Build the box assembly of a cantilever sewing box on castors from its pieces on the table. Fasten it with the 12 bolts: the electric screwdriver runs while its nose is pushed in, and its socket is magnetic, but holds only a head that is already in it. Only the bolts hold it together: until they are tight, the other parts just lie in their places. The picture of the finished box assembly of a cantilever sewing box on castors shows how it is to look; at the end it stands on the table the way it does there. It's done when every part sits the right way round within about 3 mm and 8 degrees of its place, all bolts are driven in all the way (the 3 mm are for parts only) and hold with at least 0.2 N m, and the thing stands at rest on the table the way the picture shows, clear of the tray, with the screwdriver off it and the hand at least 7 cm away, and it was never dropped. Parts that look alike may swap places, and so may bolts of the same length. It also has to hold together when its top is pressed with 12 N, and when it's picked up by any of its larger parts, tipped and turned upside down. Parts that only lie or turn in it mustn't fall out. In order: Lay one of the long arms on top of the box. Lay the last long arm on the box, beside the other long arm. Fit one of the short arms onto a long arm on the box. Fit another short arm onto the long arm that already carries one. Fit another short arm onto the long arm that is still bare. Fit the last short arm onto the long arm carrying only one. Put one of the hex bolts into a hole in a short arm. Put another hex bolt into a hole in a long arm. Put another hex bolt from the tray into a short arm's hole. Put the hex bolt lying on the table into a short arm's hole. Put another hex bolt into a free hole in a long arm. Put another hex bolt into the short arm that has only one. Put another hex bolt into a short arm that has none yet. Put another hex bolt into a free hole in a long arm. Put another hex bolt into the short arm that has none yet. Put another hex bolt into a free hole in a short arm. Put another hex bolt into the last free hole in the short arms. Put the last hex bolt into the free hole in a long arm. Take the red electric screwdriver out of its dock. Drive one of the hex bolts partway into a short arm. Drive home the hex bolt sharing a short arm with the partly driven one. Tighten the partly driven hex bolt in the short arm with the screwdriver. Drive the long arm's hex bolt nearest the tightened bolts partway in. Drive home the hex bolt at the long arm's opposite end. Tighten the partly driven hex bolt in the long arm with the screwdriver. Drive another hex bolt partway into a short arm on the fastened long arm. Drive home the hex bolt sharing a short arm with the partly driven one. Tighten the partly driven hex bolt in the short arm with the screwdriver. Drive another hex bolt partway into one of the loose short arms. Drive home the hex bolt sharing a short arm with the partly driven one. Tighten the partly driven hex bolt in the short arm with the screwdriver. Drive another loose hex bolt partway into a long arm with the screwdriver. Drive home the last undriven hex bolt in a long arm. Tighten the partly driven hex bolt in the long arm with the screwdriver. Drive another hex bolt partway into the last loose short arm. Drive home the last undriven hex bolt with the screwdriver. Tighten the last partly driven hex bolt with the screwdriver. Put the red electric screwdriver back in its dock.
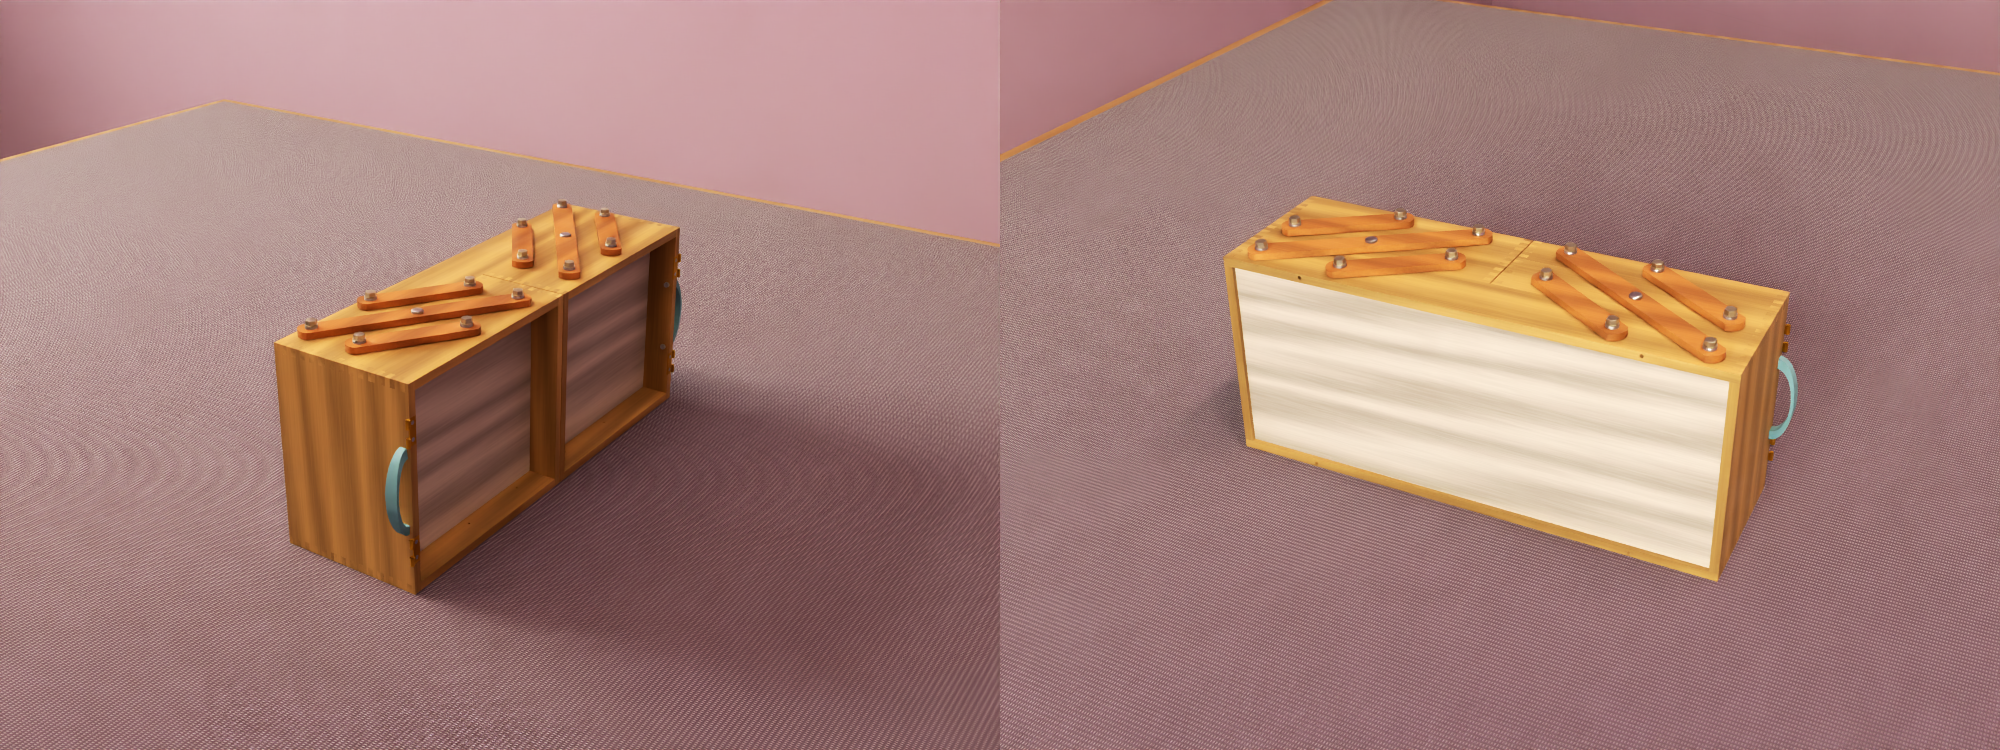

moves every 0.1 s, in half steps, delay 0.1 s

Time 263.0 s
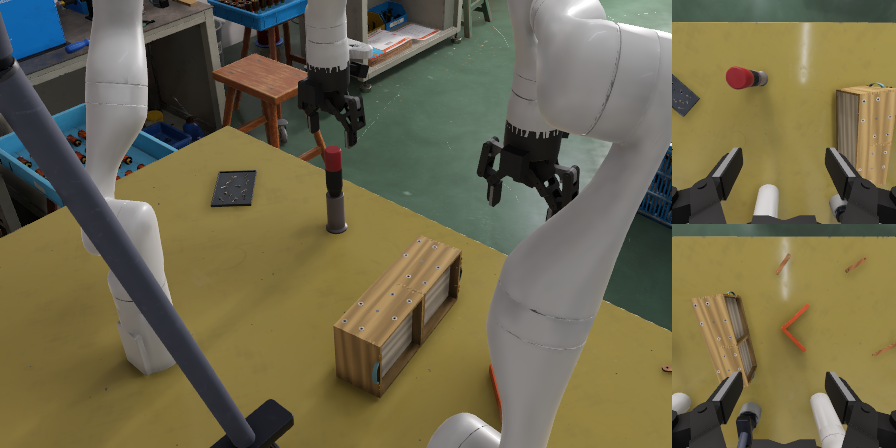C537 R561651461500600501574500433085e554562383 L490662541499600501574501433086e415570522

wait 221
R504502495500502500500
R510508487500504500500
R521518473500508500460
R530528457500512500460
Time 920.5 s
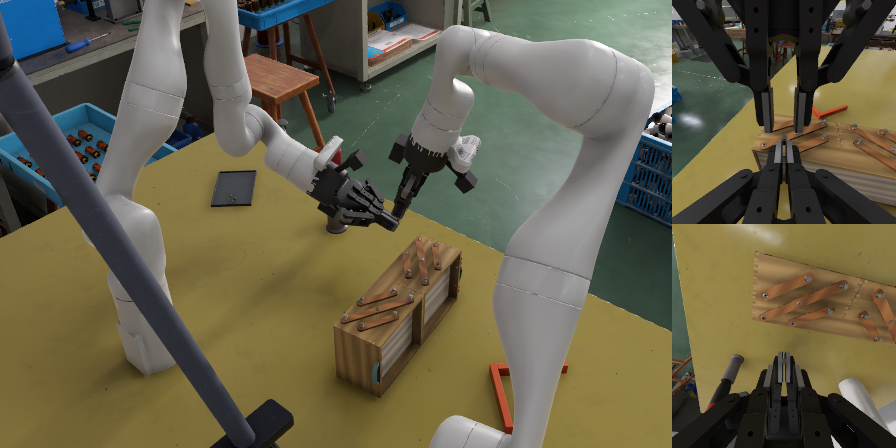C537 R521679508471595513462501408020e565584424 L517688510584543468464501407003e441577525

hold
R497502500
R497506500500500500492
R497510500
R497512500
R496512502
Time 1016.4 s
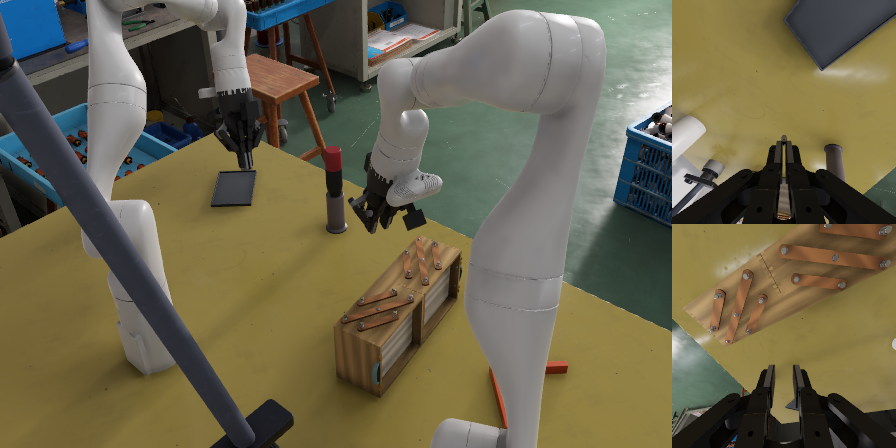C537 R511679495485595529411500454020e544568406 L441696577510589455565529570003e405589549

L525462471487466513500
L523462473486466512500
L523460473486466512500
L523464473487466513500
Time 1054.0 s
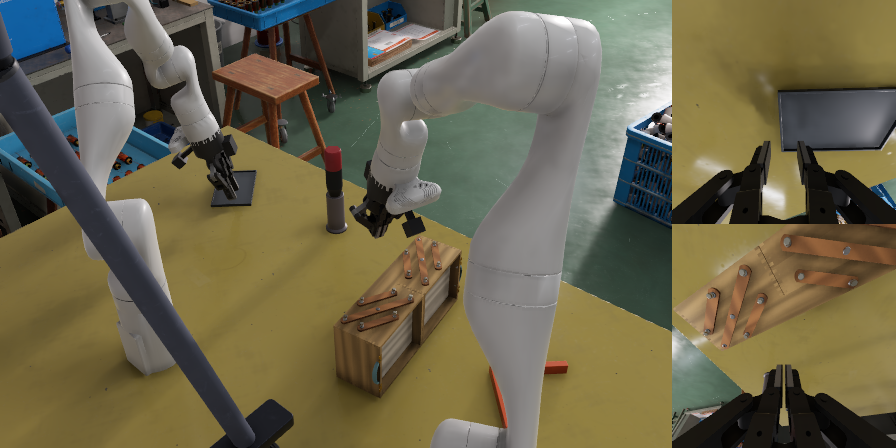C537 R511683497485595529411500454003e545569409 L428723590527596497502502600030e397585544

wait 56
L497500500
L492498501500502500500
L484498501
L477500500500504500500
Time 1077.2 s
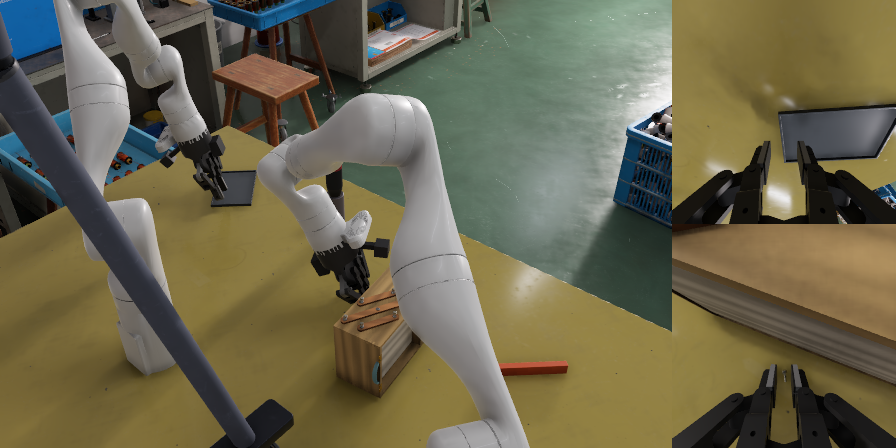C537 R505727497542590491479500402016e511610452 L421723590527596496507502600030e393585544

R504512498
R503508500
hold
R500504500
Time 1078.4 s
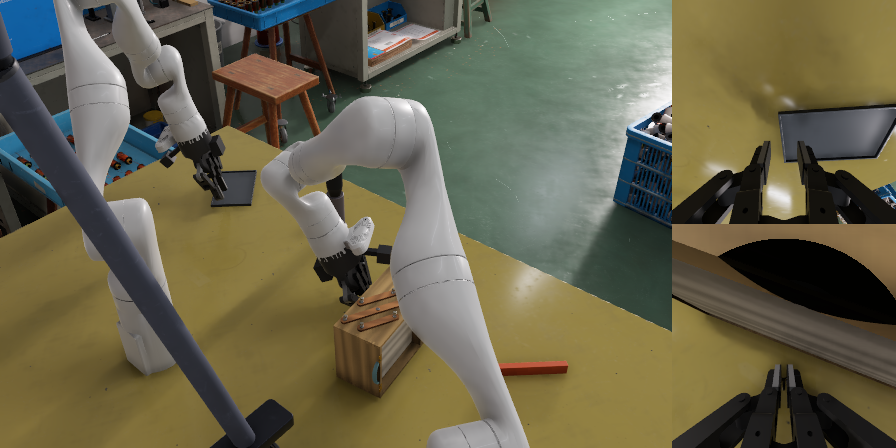C537 R506730497542591491479500402006e512611453 L421723590527596496507502600030e393585544

hold
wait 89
R500498500
R498492499
R494484501
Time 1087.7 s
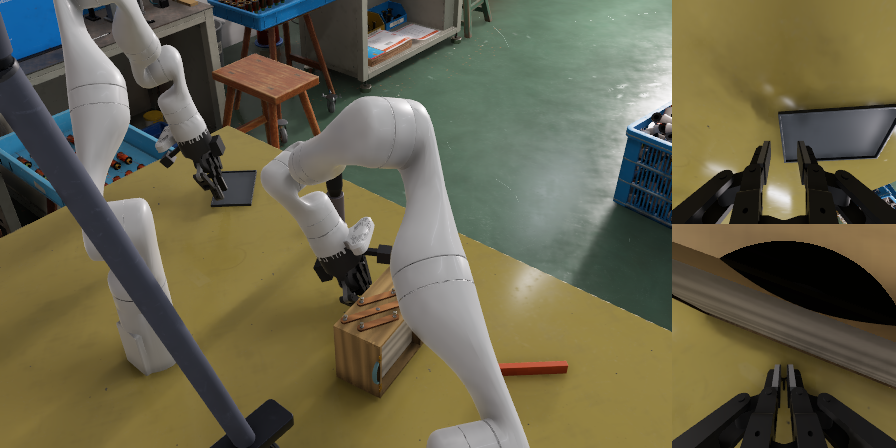C537 R506729497542591491479500402006e512611453 L421723590527596496507502600030e393585544

R492472501
R490462503
R491450506502504501500
R492440504503512502500
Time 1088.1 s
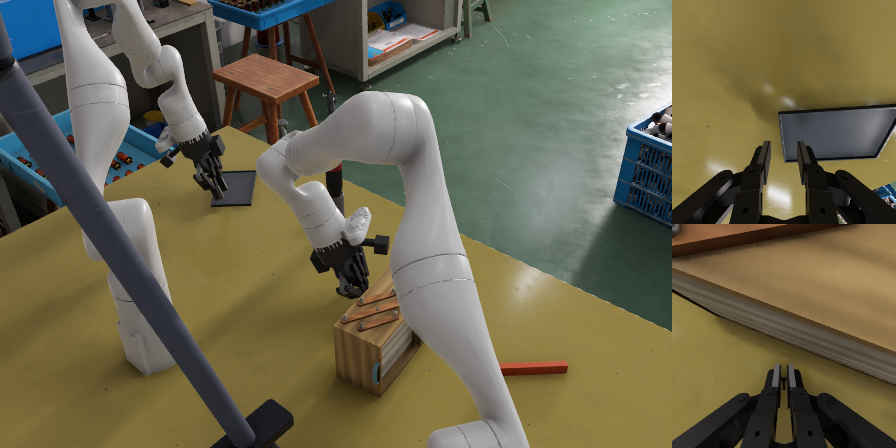C537 R505723498542591491478501402006e511609451 L421723590527596496507502600030e393585544

R497432500506522505500
R504430498508528506500
R507430498508530506500
R505430496507532508500
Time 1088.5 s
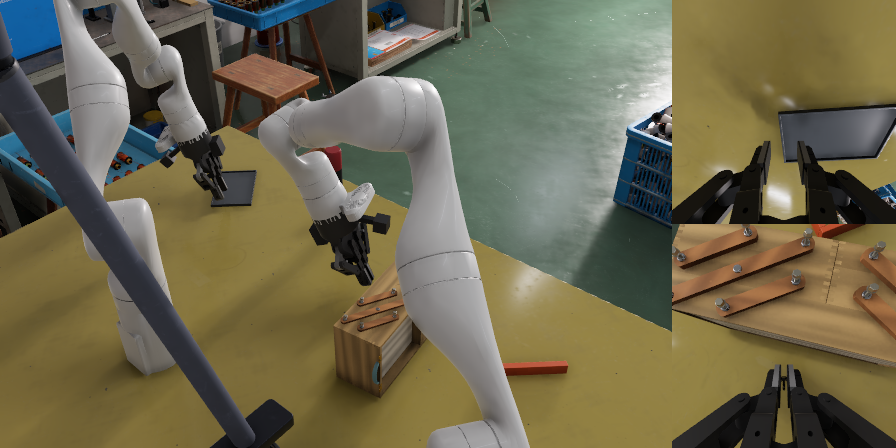C537 R504709498537592490463505407006e514602447 L421723590527596496507502600030e393585544

R507426498508536509500
R507422500508536509500
R507424500507536508500
R514434495505536506500
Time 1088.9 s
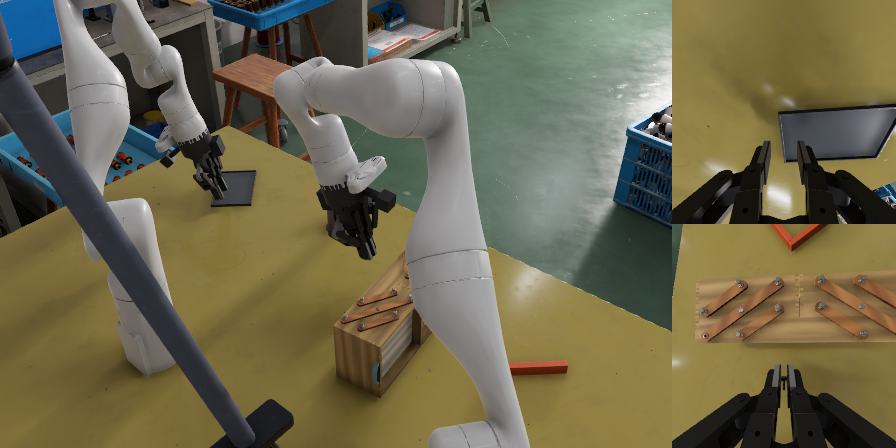C537 R506693497528595488441507420006e519594442 L421723590527596496507502600030e393585544

R522444494505534506500
R536462492505534506500
R550478488502536507500
R563490483502536507500
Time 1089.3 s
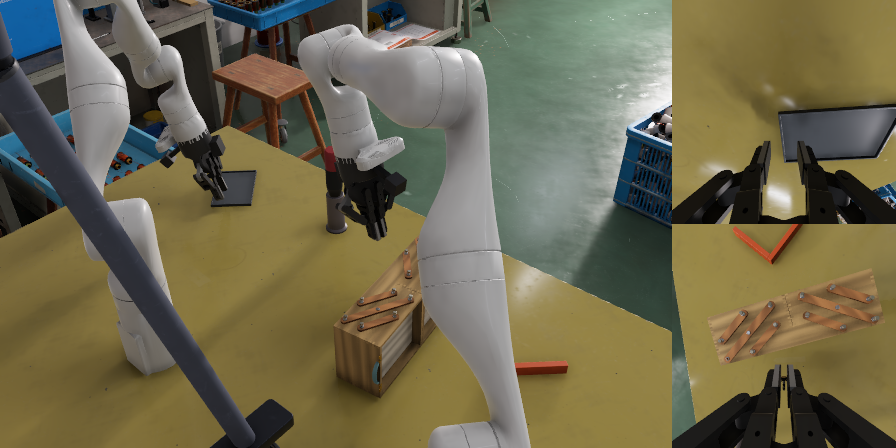C537 R512683496520597485422507438006e524588437 L421723590527596496507502600030e393585544

R572496482502536507500
R572498482502536507500
R571498483501536506500
R569496482501536506500
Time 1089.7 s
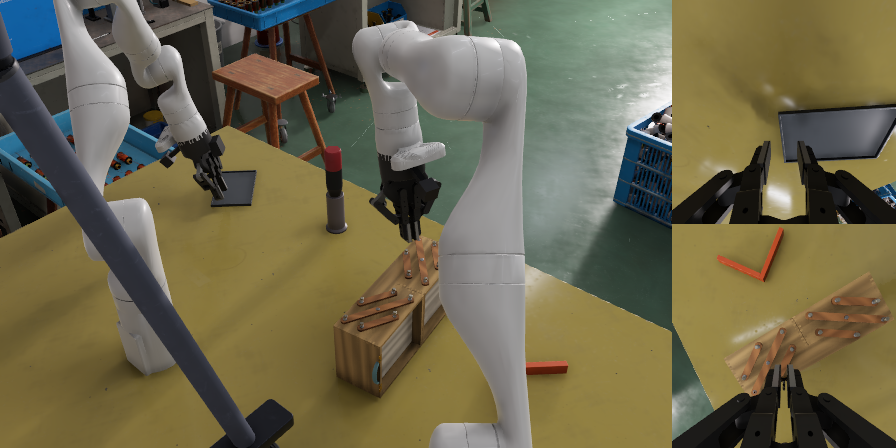C537 R526682492512598483408504460006e534584432 L421723590527596496507502600030e393585544

R572496482500536507500
R579500479498538506500
R577500481498538506500
R573500480496536505500
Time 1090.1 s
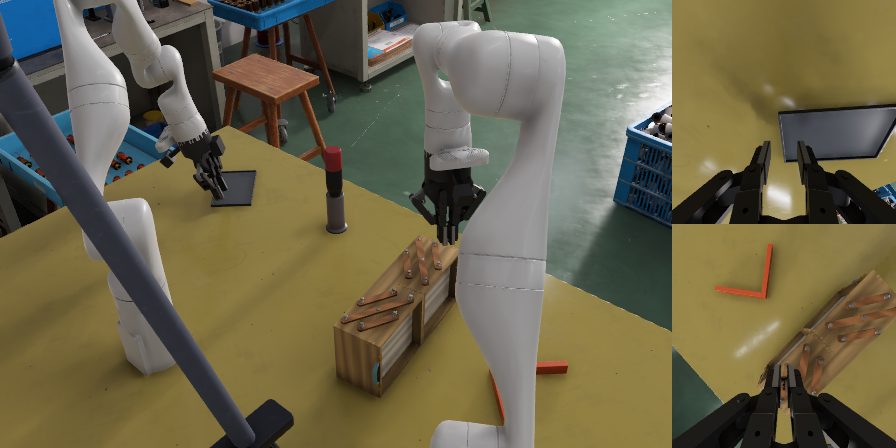C537 R542681488502598481401500486006e543581428 L421723590527596496507502600030e393585544

R570500481496536505500
R563506483496534505500
R562516485496534505500
R557530485494534505500
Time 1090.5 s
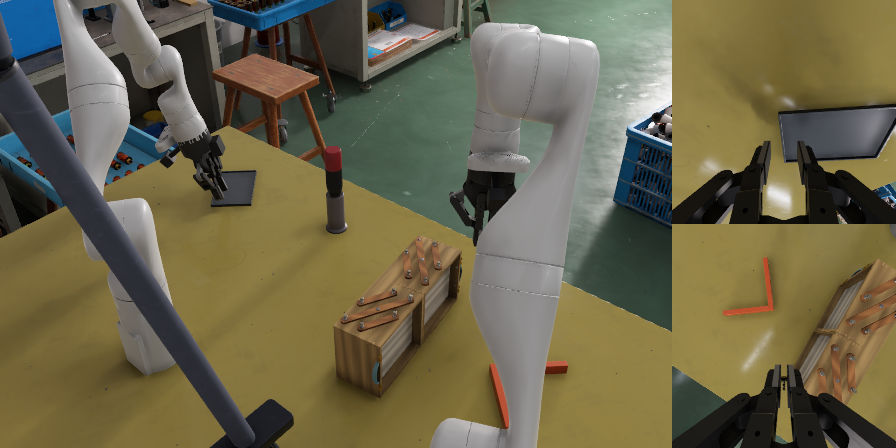C537 R556682484494598479401496512006e551581426 L421723590527596496507502600030e393585544

R550540488494534505500
R543552490492534504500
R541560489492536504500
R541564489492536504500
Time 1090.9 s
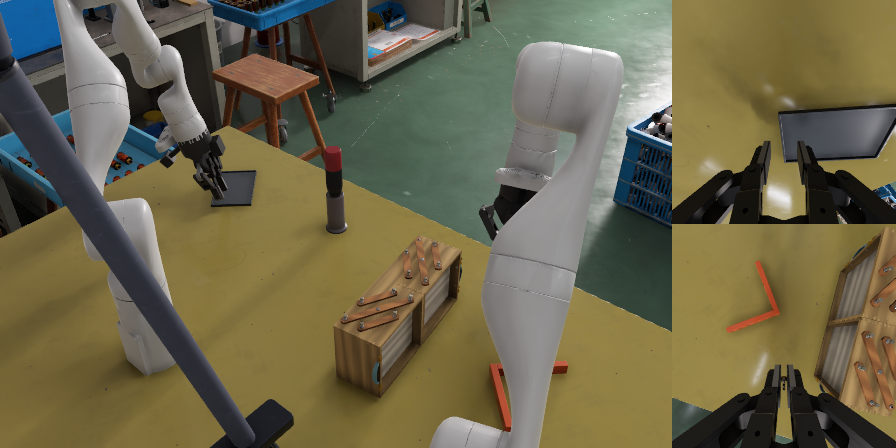C537 R566691481485596477407494537006e559585428 L421723590527596496507502600030e393585544

R541564489492536504500
R537564488490536503500
R537562488490536503500
R536560492490534503500
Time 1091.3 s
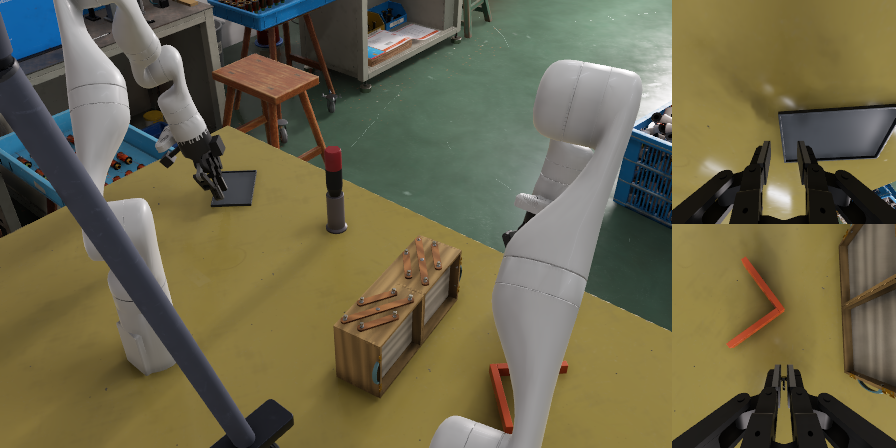C537 R574705479476594475420495560006e567593432 L421723590527596496507502600030e393585544

R538564494489534504500
R532566494489530504500
R528560493490526503500
R521550496494518501500
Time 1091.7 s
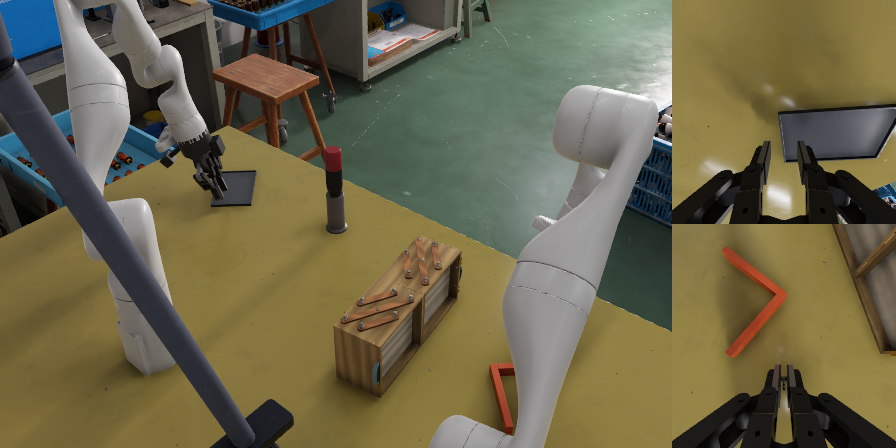C537 R581718477468591474436499577006e575603437 L421723590527596496507502600030e393585544

R511540498497510500500
R506532499
R503524500
R501520498
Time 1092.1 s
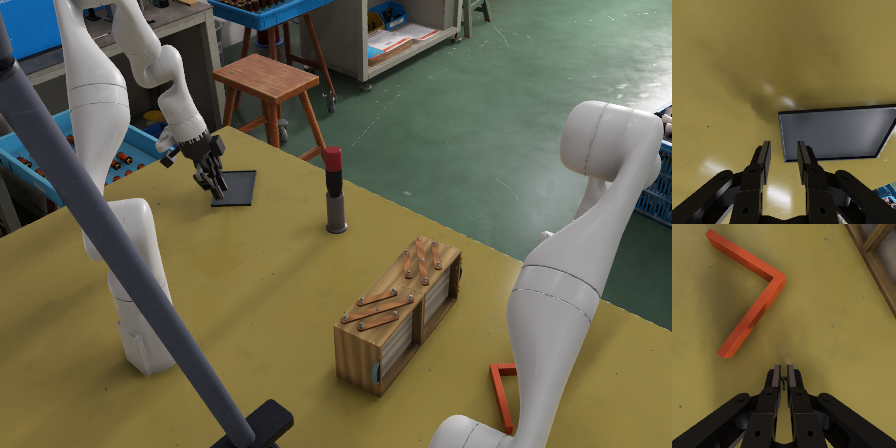C537 R584726477465590475442500581006e579610440 L421723590527596496507502600030e393585544

R500514500
R500508500
R500504500
R500502500
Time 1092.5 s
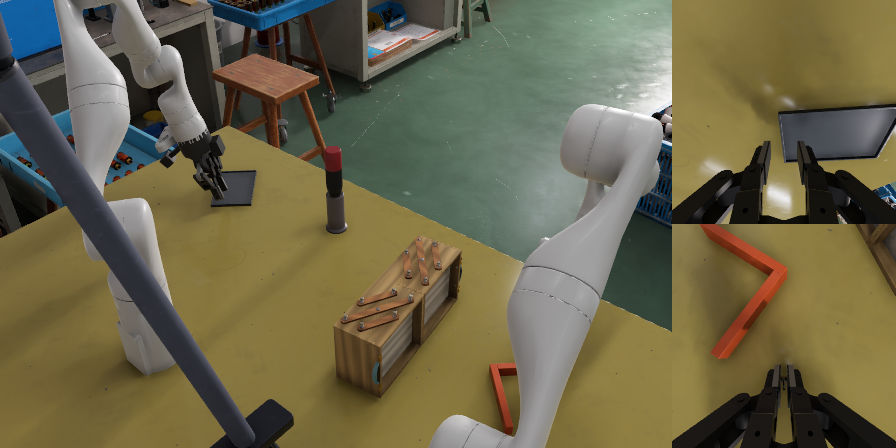C537 R584729477465590475442500581006e580612440 L421723590527596496507502600030e393585544

R500502500
R499502502
hold
hold
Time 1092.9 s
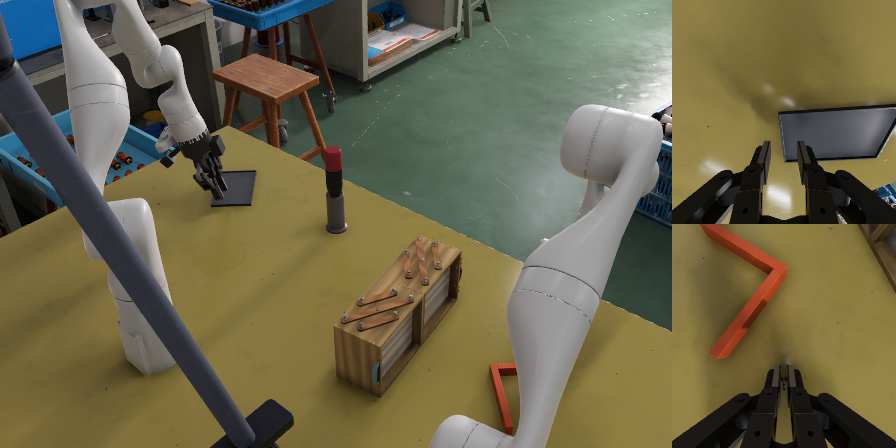C537 R584729477466590475442500581006e580612440 L421723590527596496507502600030e393585544

hold
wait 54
R500500500500500500510
hold
hold
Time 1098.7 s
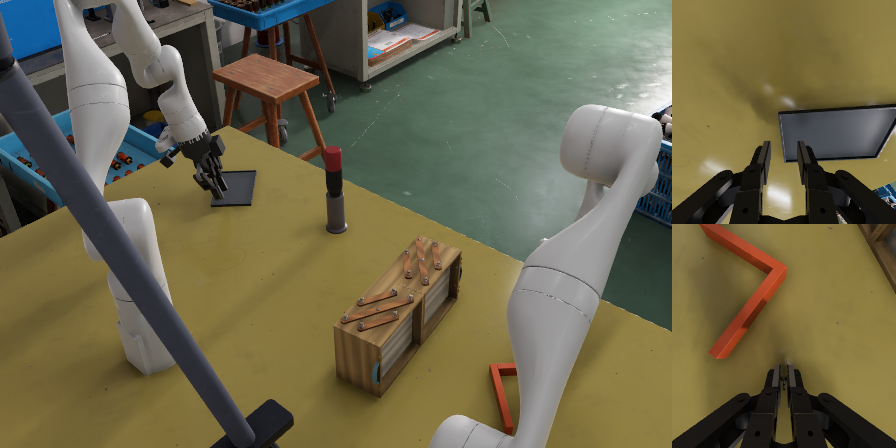C537 R584729477466590475441500581008e580612441 L421723590527596496507502600030e393585544

hold
hold
R500494500
R502490501
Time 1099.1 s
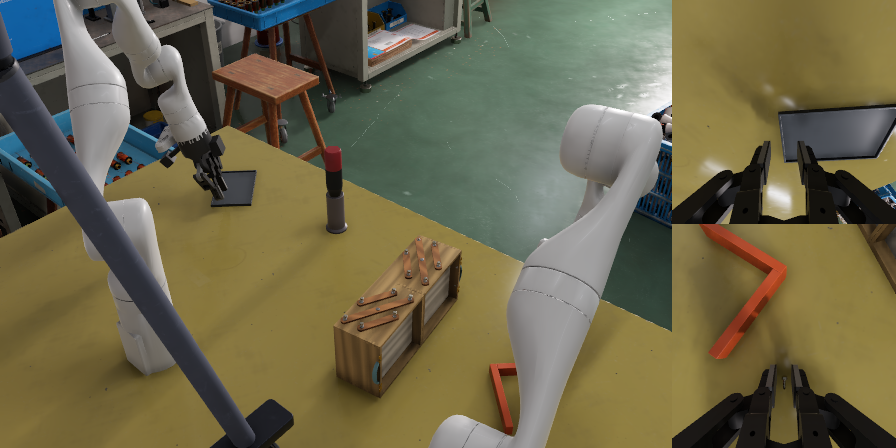C537 R584729477466590475441500581016e580612441 L421723590527596496507502600030e393585544

R502482501502500497500
R501480498506500492500
R500480500511500486500
R502486501514500478500
